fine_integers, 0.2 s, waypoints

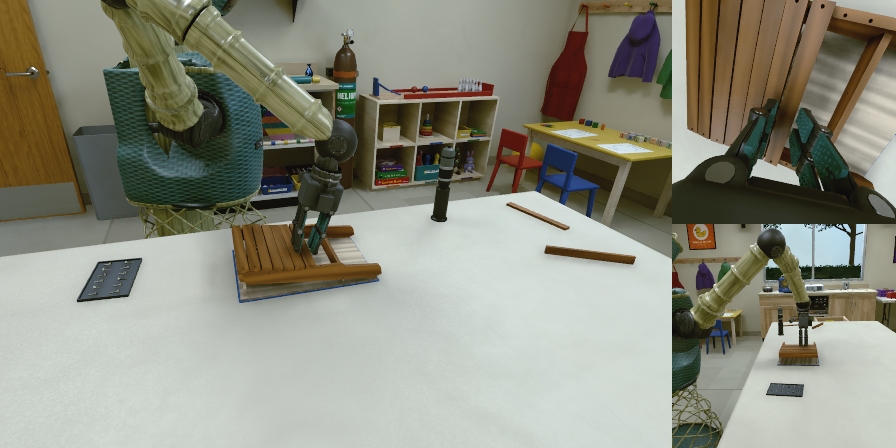R 531 -553 78, -25 -14 -96, 84 46 -29, 28. Base. Camera 762 -1312 517, -19 88 -45, 98 22 2
53138,-55255,7803,-15150,-25558,3791,2755,0,0,0

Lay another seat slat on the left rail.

53156,-55262,8779,-15149,-25551,3793,2755,-3,1,-3
